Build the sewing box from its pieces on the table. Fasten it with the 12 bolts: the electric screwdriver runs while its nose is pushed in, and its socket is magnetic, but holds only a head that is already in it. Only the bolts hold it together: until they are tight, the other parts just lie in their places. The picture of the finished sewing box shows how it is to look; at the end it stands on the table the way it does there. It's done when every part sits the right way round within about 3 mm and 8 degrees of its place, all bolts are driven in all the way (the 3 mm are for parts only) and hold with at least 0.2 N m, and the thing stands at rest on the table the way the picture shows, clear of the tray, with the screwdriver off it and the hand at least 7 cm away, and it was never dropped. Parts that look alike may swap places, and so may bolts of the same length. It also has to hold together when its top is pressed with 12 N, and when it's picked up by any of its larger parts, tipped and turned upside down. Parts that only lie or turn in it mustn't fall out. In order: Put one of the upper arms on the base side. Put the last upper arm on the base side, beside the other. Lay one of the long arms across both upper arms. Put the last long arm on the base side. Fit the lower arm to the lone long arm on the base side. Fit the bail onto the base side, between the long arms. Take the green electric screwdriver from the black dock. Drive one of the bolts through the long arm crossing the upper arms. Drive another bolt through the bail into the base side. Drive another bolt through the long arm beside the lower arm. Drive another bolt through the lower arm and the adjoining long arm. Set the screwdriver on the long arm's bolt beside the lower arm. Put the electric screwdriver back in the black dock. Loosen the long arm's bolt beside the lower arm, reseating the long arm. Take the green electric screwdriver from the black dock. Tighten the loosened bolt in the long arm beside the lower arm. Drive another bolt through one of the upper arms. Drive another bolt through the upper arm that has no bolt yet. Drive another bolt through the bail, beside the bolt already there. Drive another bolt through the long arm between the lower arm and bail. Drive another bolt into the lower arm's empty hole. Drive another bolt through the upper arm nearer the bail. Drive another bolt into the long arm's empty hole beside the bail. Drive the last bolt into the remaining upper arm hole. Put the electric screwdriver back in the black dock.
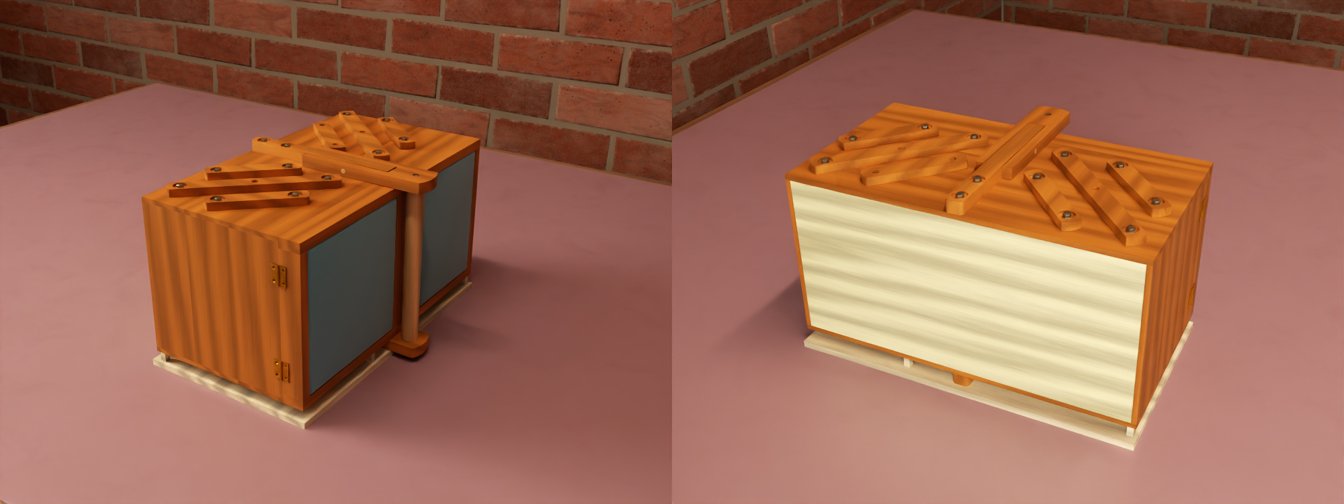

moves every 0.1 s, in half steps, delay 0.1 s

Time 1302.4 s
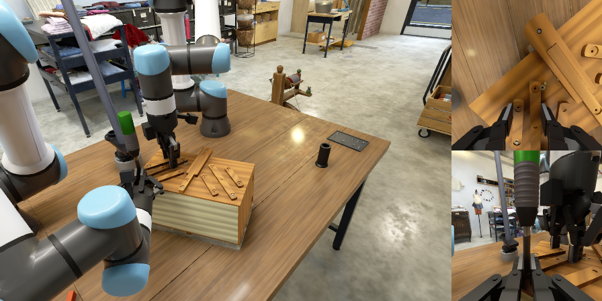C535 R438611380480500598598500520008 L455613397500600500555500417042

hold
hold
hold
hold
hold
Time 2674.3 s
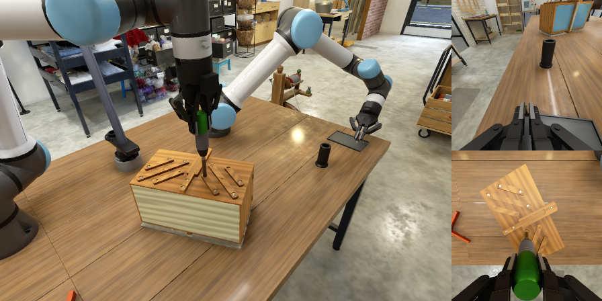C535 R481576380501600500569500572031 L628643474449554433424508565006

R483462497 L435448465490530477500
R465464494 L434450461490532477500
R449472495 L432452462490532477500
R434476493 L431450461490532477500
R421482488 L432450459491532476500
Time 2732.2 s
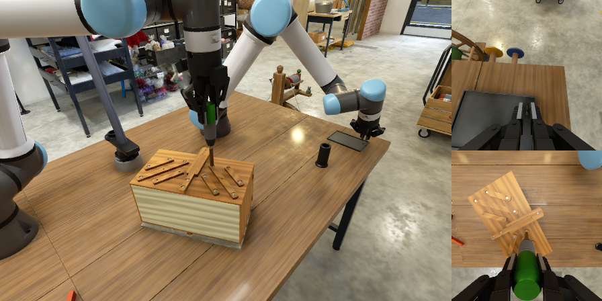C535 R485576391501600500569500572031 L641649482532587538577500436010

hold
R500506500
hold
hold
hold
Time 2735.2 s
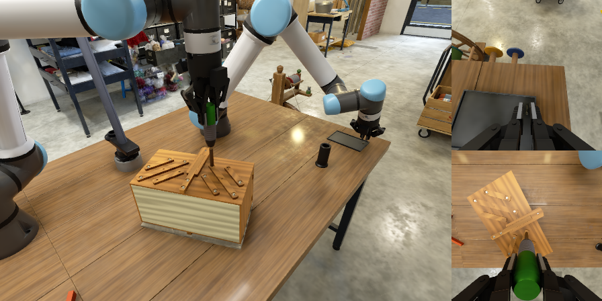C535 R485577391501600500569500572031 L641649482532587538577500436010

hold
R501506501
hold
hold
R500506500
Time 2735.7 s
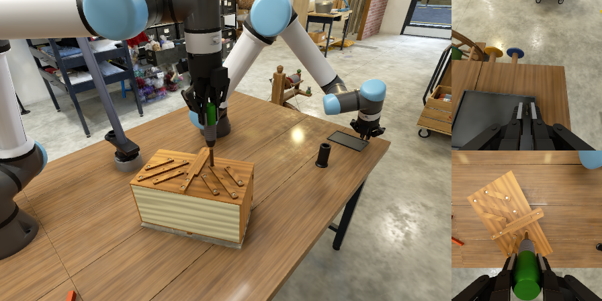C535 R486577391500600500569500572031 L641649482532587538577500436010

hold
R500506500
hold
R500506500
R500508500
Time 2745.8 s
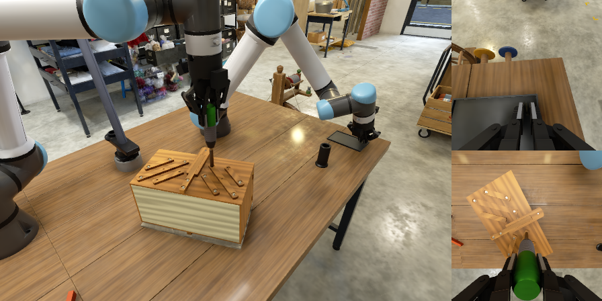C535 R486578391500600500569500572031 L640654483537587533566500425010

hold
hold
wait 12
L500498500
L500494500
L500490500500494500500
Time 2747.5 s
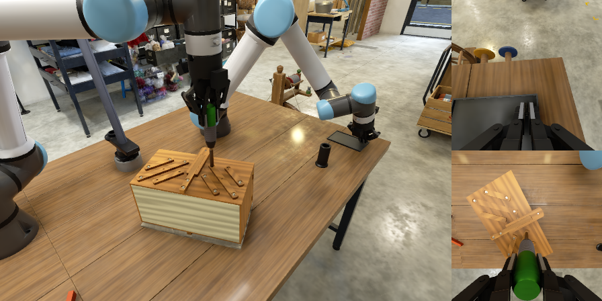C535 R486578391500600500569500572031 L640654483537587533566500425006

L499486501500486500500
L499490501500472500500
L499496501500458500500
L499500501501450501500
L499500501501450501500
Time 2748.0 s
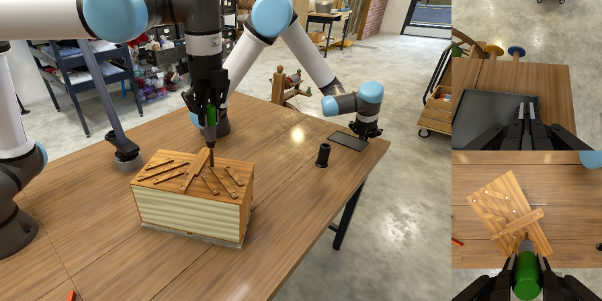C535 R486578391500600500569500572031 L640651483530587540580499440006

L499502501501456501500
L499508501500468500500
L499510501500482500500
L500510500500492500500
hold
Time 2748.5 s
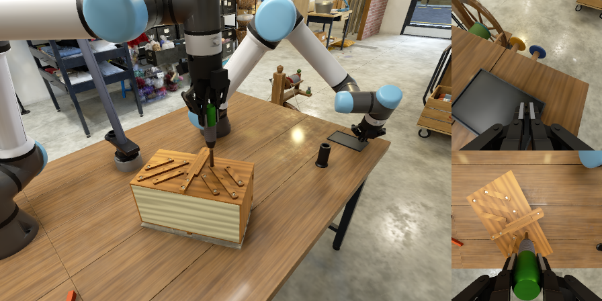C535 R486578391500600500569500572031 L640652483514587548596500472006

L500506500
L500502500
hold
hold
hold
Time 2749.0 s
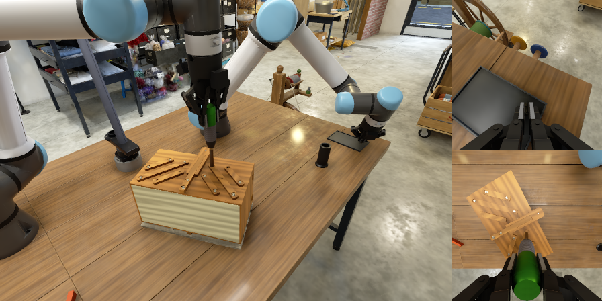C535 R486578391500600500569500572031 L640653483513587548596500473006

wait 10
L500500500500500500514
L500500500500500500504
hold
hold
hold
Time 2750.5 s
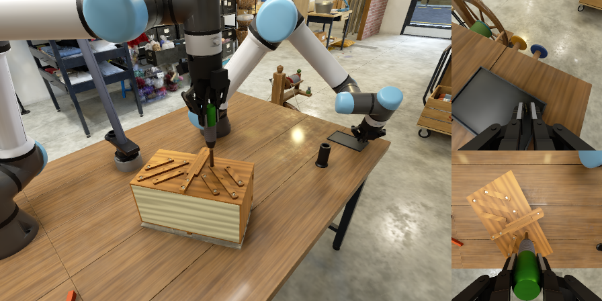C535 R486578391500600500569500572031 L640653483513587548596500473010

L500496500
L500490500
L500484500
L499482499506500500500
L497480494513498499500
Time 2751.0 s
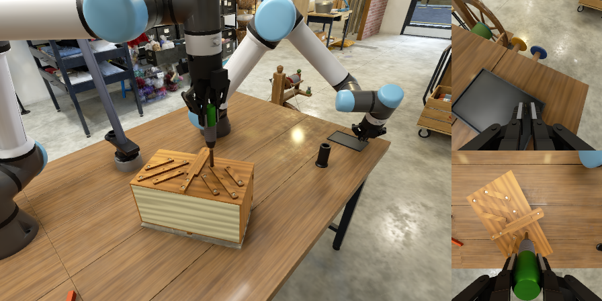C535 R486578391500600500569500572031 L640651483513586549596500473010

L496480490519498496500
L496480487527498494500
L498484483534500493500
L497490479539500492500
L496498481539500489500
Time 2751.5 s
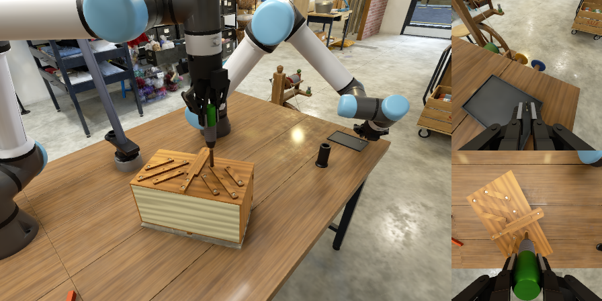C535 R486578391500600500569500572031 L639646480517572568597502474010

L498506489532502490500
L499512496523502492500
L500514500514502495500
L500514503507502496500
L500512503
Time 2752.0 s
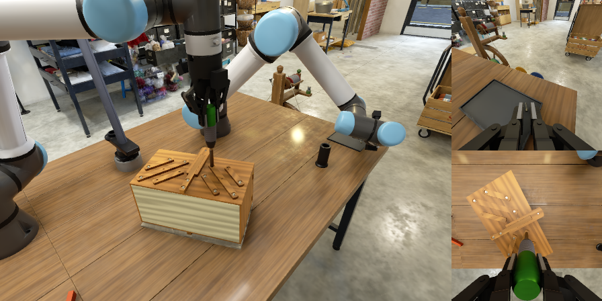C535 R486578391500600500569500572031 L638648478522554581596501473010

L500508503
hold
hold
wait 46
L501502501500498500500
L503504503500496500500
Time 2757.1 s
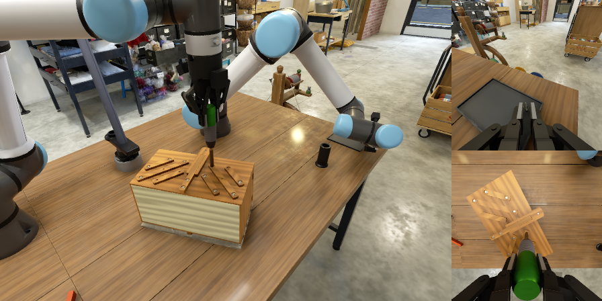C535 R486578391500600500569500572031 L638649479523553581596500473010

L504508507500492500500
L502510511500488500500
L504512513500488500500
L504510510500490500500
L501510507500492500500
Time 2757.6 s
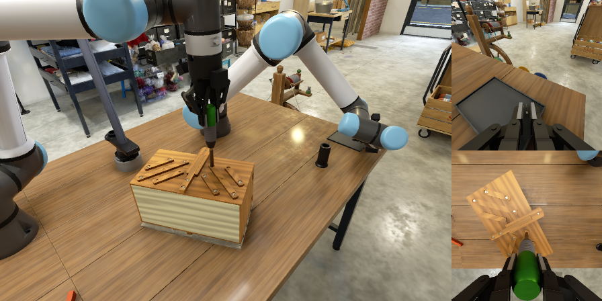C535 R486578391500600500569500572031 L639652481517553583598500480010

L499510501
hold
L501502499
hold
L500502500
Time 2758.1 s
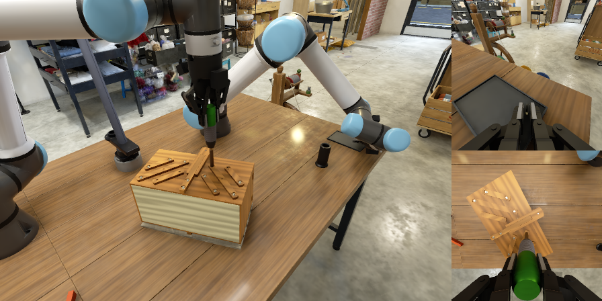C535 R486578391500600500569500572031 L639654482514553584599500484010

L500500500500500500490
hold
L500500500
hold
hold
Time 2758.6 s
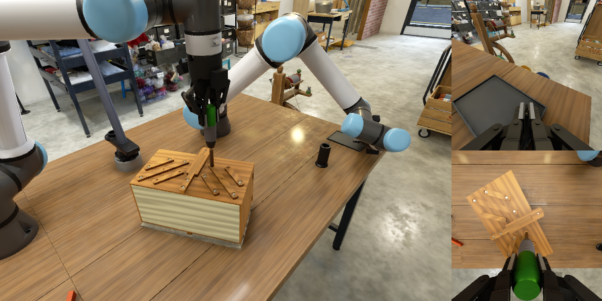C535 R486578391500600500569500572031 L639654482514553584599500484006

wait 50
L500496500
R500506500 L499490499
R500504500 L494480497499500501500
R500502500 L489472494497500500500
R500496500 L481464485493500498500
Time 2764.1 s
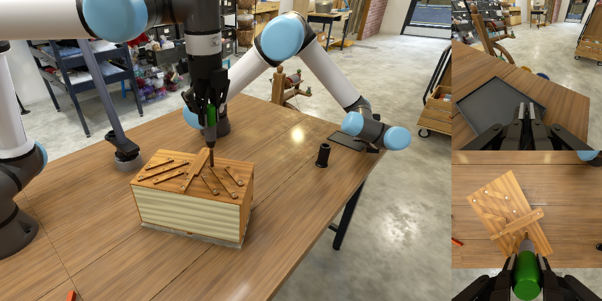C535 R486578391500600500569500572031 L639651481514554583599500484006

R500488500 L467460476489502500500
R500480500 L450458467484502501500
R497466500 L441458462482502501500
R490462498 L432458456480502499500
R479464495 L427460453479502501500
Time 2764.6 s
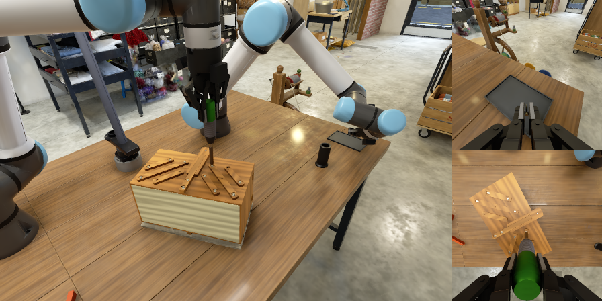C535 R485572391501600500569500572031 L626640473516564575598497481006

R463470493 L425462455479502501500
R445474491 L427464453477502502500
R428478487 L427464453477502502500
R414482484 L427462450477504502500
R409486484 L430460451477504505500
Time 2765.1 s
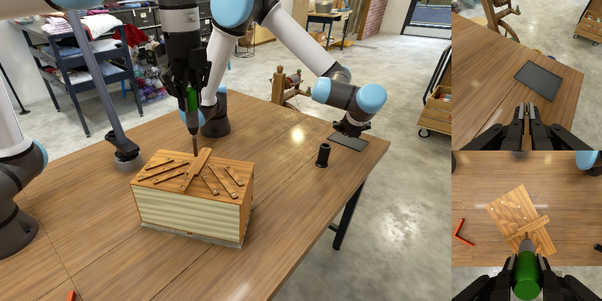C535 R473566389501600500569499572031 L608630461518577562598493480006

R409486484 L431460452477504505500
R411486484 L431460452477504505500
R417488487 L430458451477504505500
R430494492 L427460450477504505500
R447498492 L425462452479504506500
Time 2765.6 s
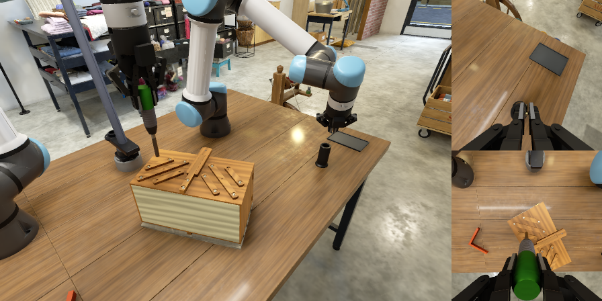C535 R448563385501600500569499572031 L588619448518588544597491477006

R466498496 L425464452479504506500
R480498496 L428462452477506508500
L428462452478506509500
L427458453478506509500
L425458455478506509500
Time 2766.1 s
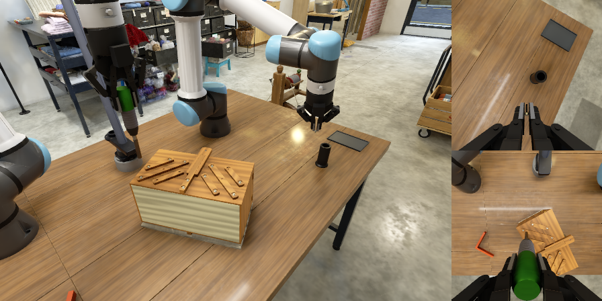C535 R440563383501600500569499572031 L568609435516596524596491473006

R499498501 L424456453478506509500
L425460452478506509500
L427464450477508510500
L424472450478508512500
L421480447481508512500
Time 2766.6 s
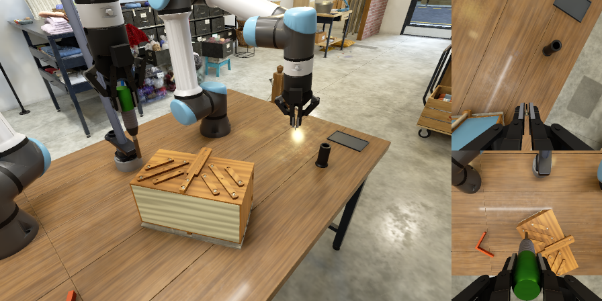C535 R439563384501600500569500572031 L547598422509600504595492469006

L423488446481508512500
L426496449478508512500
L424500448478510512500
L421504447480510513500
L420512446481510515500
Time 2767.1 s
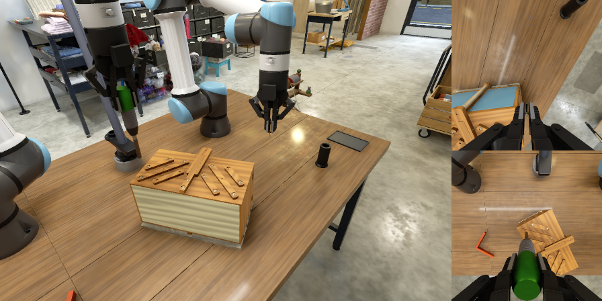C535 R439563384501600500569500572031 L523595406497599484592496461006

L421520447480508513500
L424526450481508512500
L432526456484510512500
L448530464487508512500
L461532473488506508500
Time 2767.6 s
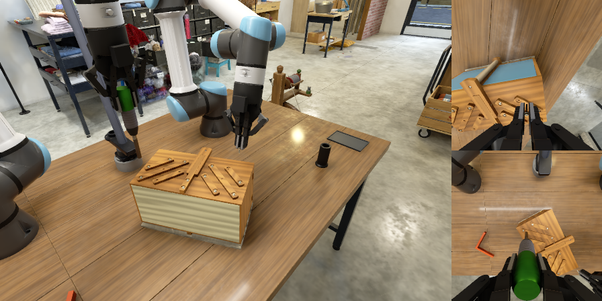C535 R439563384501600500569500572031 L504600394486595471589499455006

L479530484
L492524494497500503500
L499516499
L501512499
hold
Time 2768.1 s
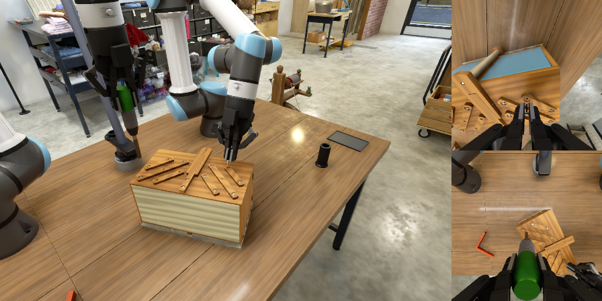C535 R439563384501600500569500572031 L498607391481592466588501452006

hold
hold
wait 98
L500502500
L500504500
L500506500
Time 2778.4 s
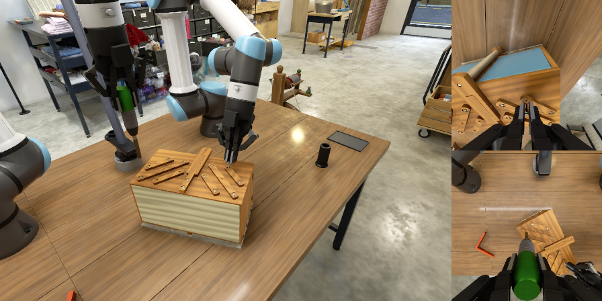C535 R439563384501600500569500572031 L498608390481592466588501452006

L500506500
L500506500
L500504500
L500504500
hold
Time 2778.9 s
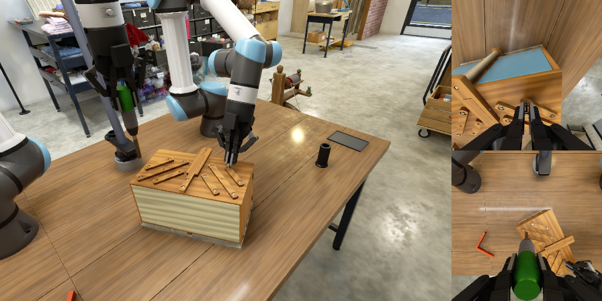C535 R439563384501600500569500572031 L498609390481592466588501452006

L500502500
L500504500
hold
L500506500
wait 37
L500504500
L500502500
L499500501
L500498503
hold
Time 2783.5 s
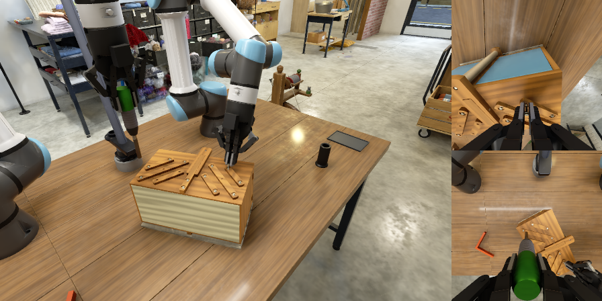C535 R439563384501600500569500572031 L498609391481592466588501452006

hold
hold
L500502500
hold
L500502500
L500502503
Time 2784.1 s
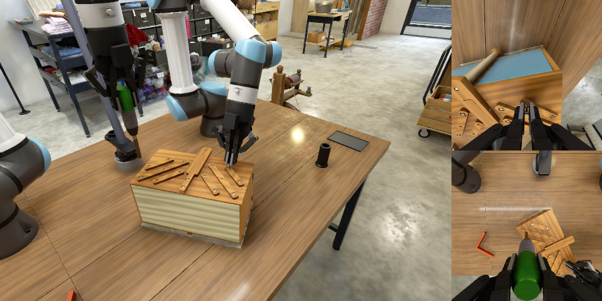C535 R439563384501600500569500572031 L498610391481592466588501452006

hold
hold
L500502500
hold
hold
hold
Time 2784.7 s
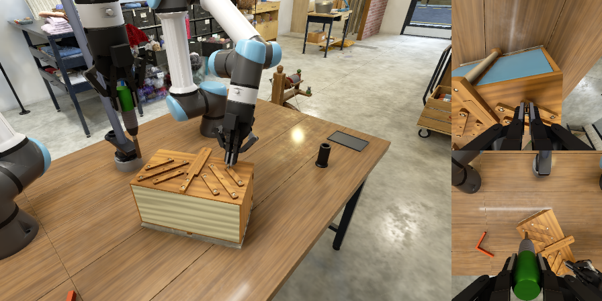C535 R439563384501600500569500572031 L498610391481592466588501453006

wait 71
L500502500
hold
L500502500500502500515
L500500500500500500504
L500500500500500500500
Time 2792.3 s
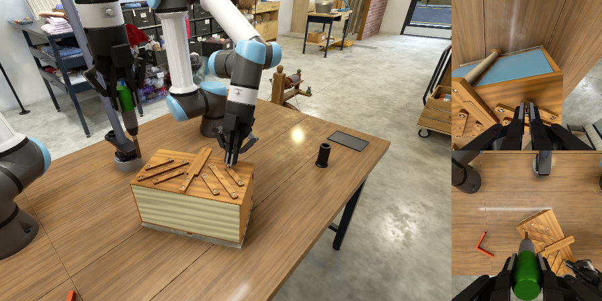C535 R439563384501600500569500572031 L498610391481592466588501452009

R507498499
R516498499
R528500501
R541498503
R558498504 L500498500
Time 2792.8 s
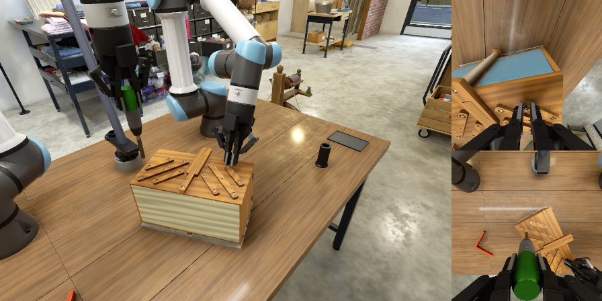C535 R443563384501600500569500572031 L498610391481592466588501452010

R572498504 L501496501
R582500503 L501490501
R586500505 L500482503
R588502506 L503472506503496503500
R586506505 L508466509507492507504
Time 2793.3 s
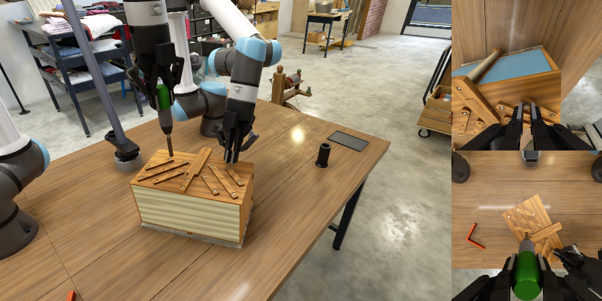C535 R463563385500600500569500572031 L499608391481592466588501452010

R585508506 L512464510511488515500
R583508507 L515466513516484520504
R579512506 L519470518522480526500
R575516504 L519476521529476531505
R561520504 L519482523530474532500
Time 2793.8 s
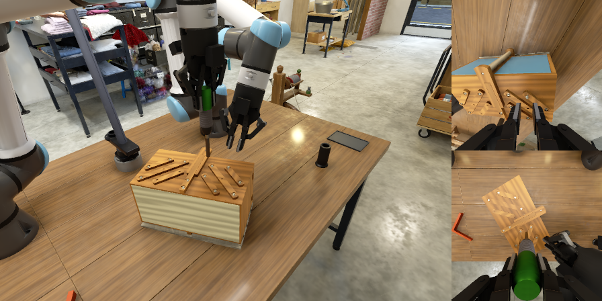C535 R486565386500600500569500572031 L502599395471592474592519465019

R548522502 L522488523528472534505
R531520501 L523492522530472535500
R518518502 L525496524530472535505
R508512500 L526502525530474535500
R503508500 L526506522530474535505
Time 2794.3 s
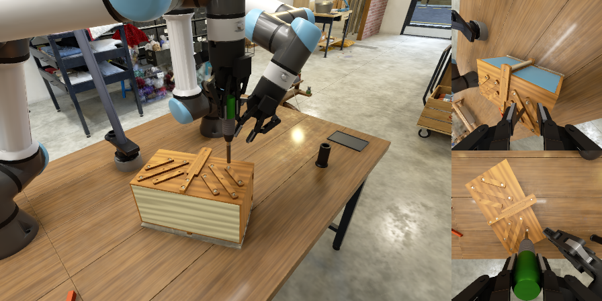C535 R498571387500600500569500572031 L508595401449585488586552499031

L526510522530472535500
R500500500 L525512524528472534505
L526516522528472534500
L526516519530472535505
L525516521530474535500
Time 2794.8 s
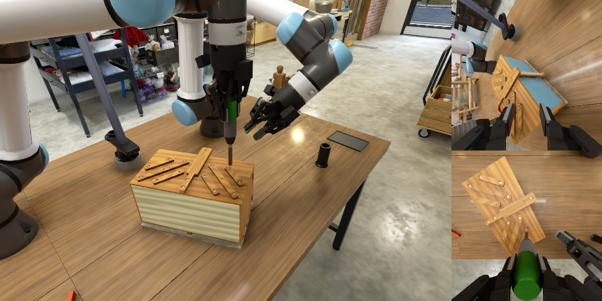C535 R498572387501600500569500572031 L515598407427568492561570536041

L525514521528474534505
L525514521528472534500
L525514521528472534506
L523514519527474532500
L525516518527474532500
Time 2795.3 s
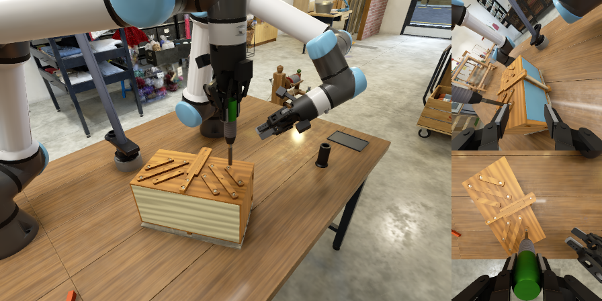C535 R498572387501600500569500572031 L523602414411542484520568570055

L525514518528472534500
L526514519528472534500
L525514521526472534500
L525514521526474534500
L523514519527474532500
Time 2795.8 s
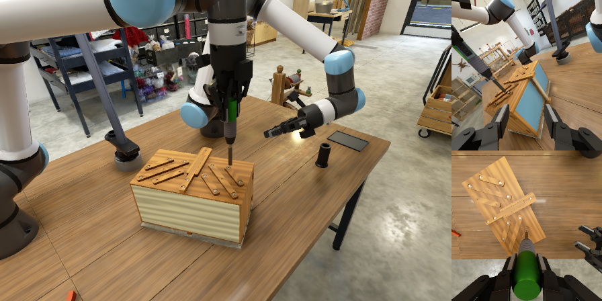C535 R498572387501600500569500572031 L529605418407521469483550585055

L525516521529472531500
L526516519527472532500
L525514518526474531500
L521512516523478528500
L518510513519482523500
